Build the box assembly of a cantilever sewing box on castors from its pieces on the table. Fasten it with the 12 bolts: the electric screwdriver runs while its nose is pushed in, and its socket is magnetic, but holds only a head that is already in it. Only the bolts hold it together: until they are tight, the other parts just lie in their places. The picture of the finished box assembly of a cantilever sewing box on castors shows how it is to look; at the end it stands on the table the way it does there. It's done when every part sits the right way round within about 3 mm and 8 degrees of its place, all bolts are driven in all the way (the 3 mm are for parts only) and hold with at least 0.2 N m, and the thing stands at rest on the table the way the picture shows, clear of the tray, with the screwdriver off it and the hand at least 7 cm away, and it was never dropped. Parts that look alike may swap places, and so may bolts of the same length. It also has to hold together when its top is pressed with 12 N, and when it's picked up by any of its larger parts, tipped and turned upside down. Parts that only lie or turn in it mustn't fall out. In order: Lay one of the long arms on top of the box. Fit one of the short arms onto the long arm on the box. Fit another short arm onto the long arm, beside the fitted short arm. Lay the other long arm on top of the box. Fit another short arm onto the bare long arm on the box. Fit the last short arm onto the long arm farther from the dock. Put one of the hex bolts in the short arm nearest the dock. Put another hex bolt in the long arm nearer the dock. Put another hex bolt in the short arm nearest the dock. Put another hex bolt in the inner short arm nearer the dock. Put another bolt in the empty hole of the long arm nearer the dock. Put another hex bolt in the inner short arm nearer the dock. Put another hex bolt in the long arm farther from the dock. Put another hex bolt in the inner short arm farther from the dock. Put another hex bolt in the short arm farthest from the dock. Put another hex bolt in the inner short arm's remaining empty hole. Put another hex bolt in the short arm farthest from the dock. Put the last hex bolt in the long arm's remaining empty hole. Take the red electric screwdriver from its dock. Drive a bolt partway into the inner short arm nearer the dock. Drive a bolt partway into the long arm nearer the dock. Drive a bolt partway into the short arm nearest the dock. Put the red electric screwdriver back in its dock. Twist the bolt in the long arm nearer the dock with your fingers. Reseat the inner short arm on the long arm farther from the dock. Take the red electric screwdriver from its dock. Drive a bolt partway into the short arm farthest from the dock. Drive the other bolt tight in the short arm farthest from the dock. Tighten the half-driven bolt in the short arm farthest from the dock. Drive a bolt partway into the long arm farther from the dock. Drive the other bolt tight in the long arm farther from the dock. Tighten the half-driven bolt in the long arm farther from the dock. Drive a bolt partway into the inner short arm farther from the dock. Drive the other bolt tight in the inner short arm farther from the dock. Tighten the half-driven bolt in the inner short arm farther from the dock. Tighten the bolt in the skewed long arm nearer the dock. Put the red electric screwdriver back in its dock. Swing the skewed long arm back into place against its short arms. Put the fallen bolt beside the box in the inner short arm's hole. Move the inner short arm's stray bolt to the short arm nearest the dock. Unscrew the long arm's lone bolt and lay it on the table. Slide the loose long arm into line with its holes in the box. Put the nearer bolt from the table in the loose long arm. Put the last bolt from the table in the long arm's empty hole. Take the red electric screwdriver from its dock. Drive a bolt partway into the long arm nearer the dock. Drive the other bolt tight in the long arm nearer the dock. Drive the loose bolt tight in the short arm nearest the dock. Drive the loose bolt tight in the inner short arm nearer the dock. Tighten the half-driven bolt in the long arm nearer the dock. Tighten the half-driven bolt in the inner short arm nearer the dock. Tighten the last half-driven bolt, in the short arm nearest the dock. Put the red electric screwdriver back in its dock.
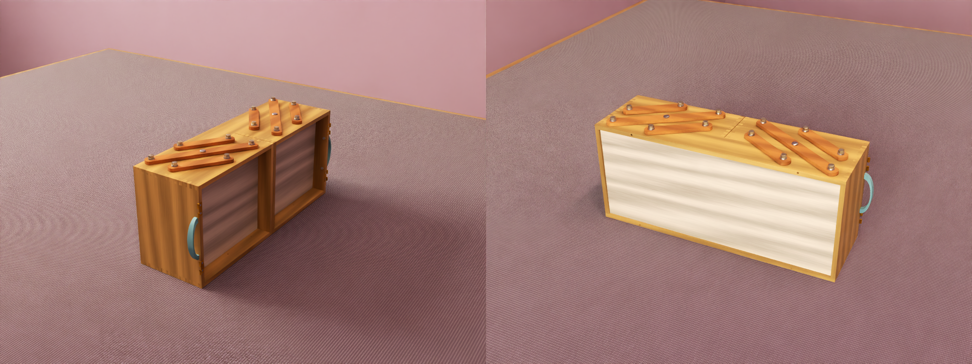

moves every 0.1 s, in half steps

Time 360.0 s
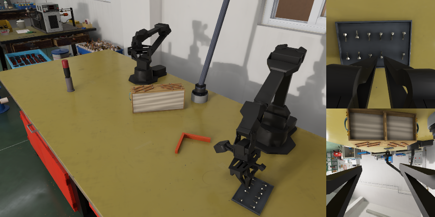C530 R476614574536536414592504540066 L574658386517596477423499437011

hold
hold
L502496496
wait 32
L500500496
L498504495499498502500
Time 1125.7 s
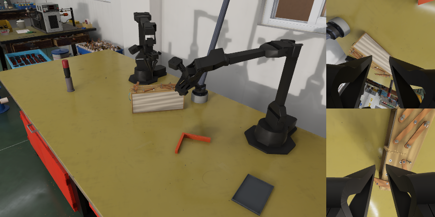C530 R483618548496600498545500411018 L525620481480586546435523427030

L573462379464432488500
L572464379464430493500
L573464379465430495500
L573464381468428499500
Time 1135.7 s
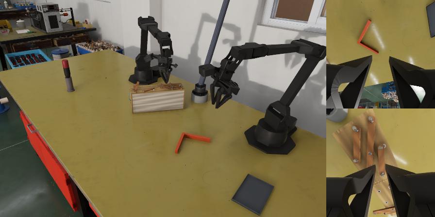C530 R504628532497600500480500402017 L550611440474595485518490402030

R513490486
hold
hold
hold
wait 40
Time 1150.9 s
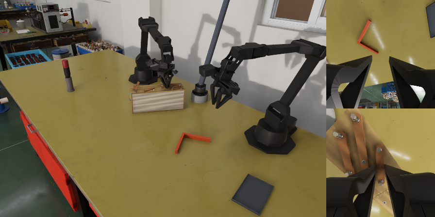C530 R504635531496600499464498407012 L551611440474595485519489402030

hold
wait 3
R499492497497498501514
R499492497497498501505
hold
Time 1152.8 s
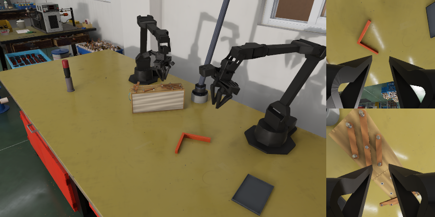C530 R498624534494600496465494407033 L551611440474595485519489402030

R396462537482498512538
R382472544478496514500
R376478548479494517500
R372480550481494518500
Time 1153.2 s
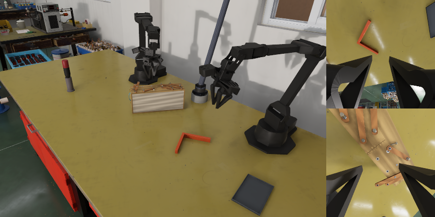C530 R481622541486598487469484406066 L551611440474595485519489402030

R372482552482494520500
R369484553484494521500
R369484553485492524500
R371486554489492526500
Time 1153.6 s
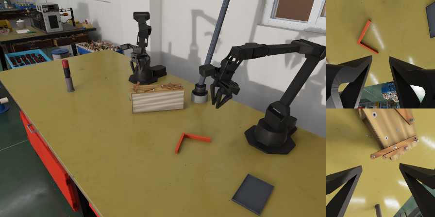C530 R461622549475595481476475406066 L551611440474595485519489402030

R371484554492492527500
R371484554494492528500
R366484554496492529500
R366484554498492530500
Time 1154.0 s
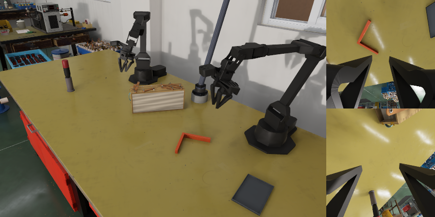C530 R441621557463590478485471406066 L551611440474595485519489402030

R366484554500492530500
R366484554504490530500
R368486555507490529500
R367486557508490530500
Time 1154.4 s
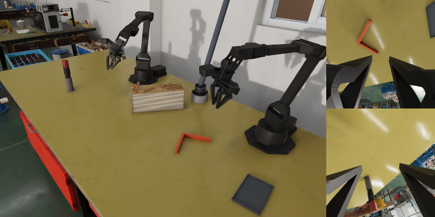C530 R420621566451584479495474404066 L551611440474595485519489402030

R368486555510490531500
R369484553511490529500
R367482552513490530500
R367484552516490529500
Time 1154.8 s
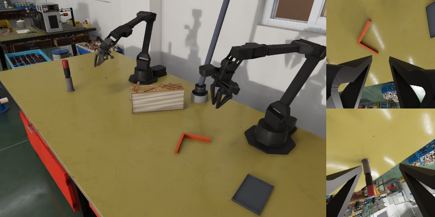C530 R402619573441578482504480402066 L551611440474595485519489402030

R365484552520488529500
R365482552521488527500
R364480549521490527500
R370480545517490525500
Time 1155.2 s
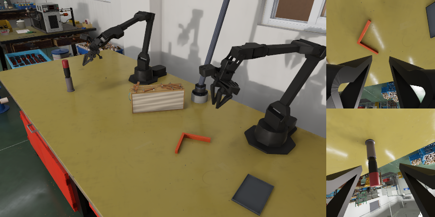C530 R382619582432572487512494401066 L551611440474595485519489402030

R380486538516492523500
R399490530513492519500
R417494520509494515500
R438494512506496511500
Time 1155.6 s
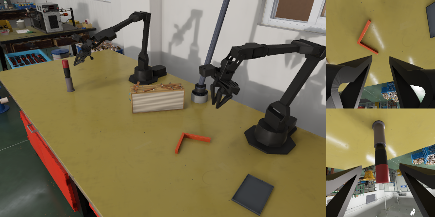C530 R365621588426567491517505402066 L551611440474595485519489402030

R456494506
R469490501501498507500
hold
hold
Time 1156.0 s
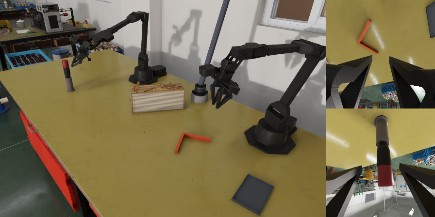C530 R362623589426567491517507402066 L551611440474595485519489402030

hold
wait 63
L497488501498500504470
R484484497498500505500 L490488509500506504500
R477488497 L482490520505514504500
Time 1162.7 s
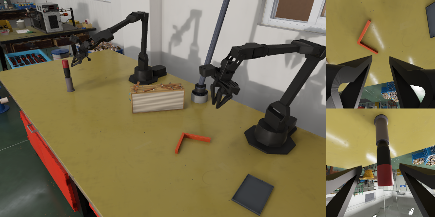C530 R362623589426566491518507402066 L551611440474595485519489402030

R467498492 L467494540509528504500
R459506488 L452496559514540504500
R452516485496500505500 L438500580520552504500
R448520483 L430504598526562505500
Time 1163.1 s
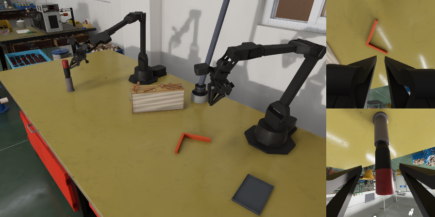C530 R358627587426566491518507402066 L546613447473596496500496400010

R447516485 L424506613529568509500
R452510490495500506500 L420508620533570510500
R462500492 L419506624533570515500
R472492494 L420504624535570515500
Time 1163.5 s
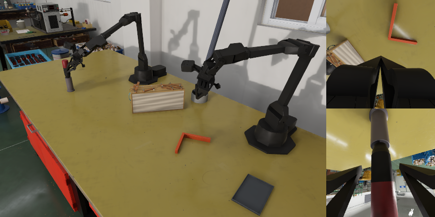C530 R352632585426566490518506402066 L535617465475594522462511408000

R480484496498500505500 L422502625535568520500
R484480497498500505460 L423502628536566523500
R487478499498500505460 L423502628537564525500
R487478499498500505460 L422502630538560528500
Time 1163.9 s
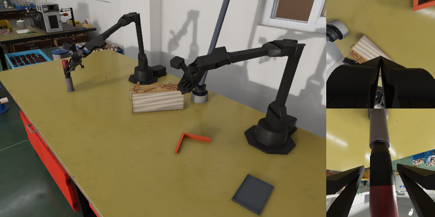C530 R351633585426566490519506402053 L524620483480586548429522433000

R489478500498500505460 L422500630541558531500
R489478500498500505460 L424498630542554534500
R488480501498500505464 L426496627541550536500
L429496626542546538500
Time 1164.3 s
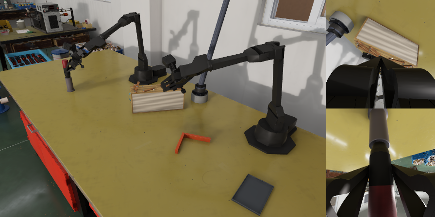C530 R351633585426566490519506402036 L513623503487571570409520463000

L429496624541544540500
L433498621541540540500
L440502609538532537500
L450508594534526533500
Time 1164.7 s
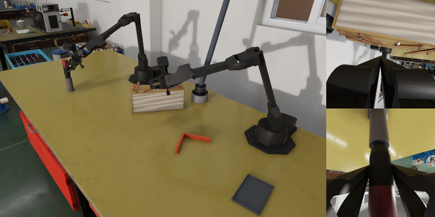C530 R351633585426566490519506402036 L502627521493552585401506488000

L461516572526518525500
L472520553520512518500
L483524534
L491524520508504508500
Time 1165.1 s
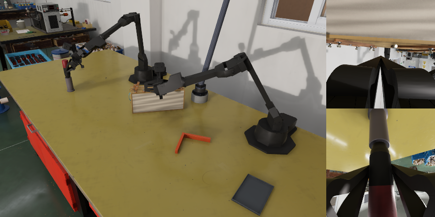C530 R351633585426566490519506402036 L498634529496542591400498497000

L495520511505502504500
L500516509503502503500
L501510507
L503506508501502503500
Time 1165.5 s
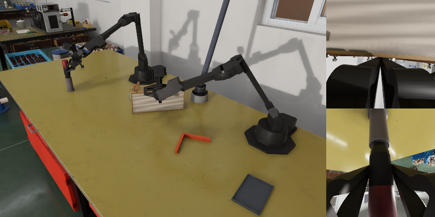C530 R351633585426566490519506402036 L498639530496541591400497497000

L504504506
L504506506498502499500
hold
hold
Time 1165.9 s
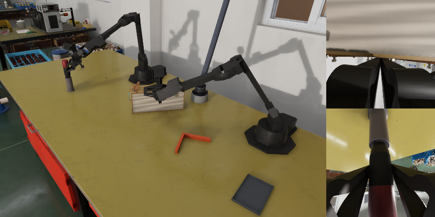C530 R351633585426566490519506402036 L498639530496541591400496497000

hold
hold
hold
hold
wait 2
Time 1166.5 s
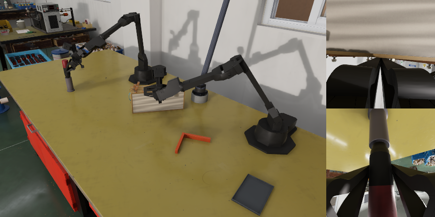C530 R351633585426566490519506402036 L498639530496541591400497497000

hold
hold
hold
hold
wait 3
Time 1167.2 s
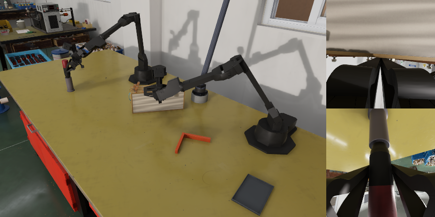C530 R351633585426566490519506402036 L498639530496541591400497497000

hold
hold
hold
hold
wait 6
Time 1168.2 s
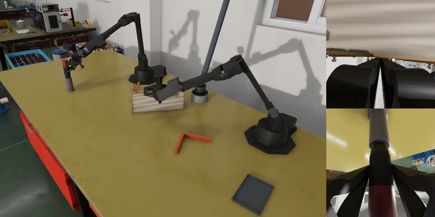C530 R351633585426566490519506402036 L498639530496541591400497497000

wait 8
R489474500
R487456499496500509500
R488440497495500511500
R488424497
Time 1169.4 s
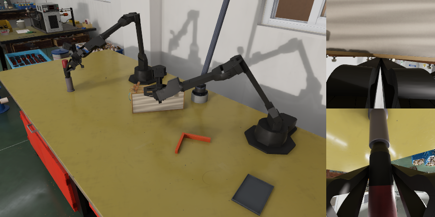C530 R351633585426566490519506402036 L498639530496540591400497497000

R489406500492500512500
R489384500492500514500
R488368501492502514500
R490356502
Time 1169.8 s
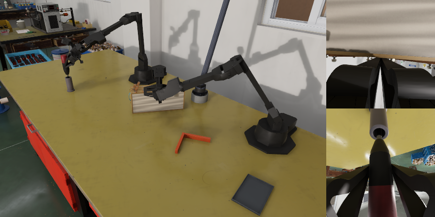C530 R351624585426566490519507402036 L498639530496540591400497497000

R495346502
R505340498492500512500
R518342493492494512500
R540360485493488510500
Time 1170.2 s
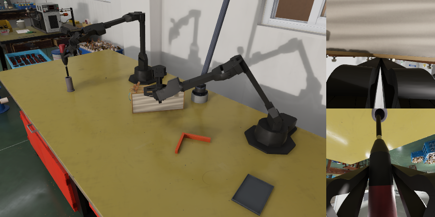C530 R351610586426566491519508402036 L498639530496540591400497497000

R563382478492480508500
R588406469493472506500
R606424464495466506500
R625448461496460505500
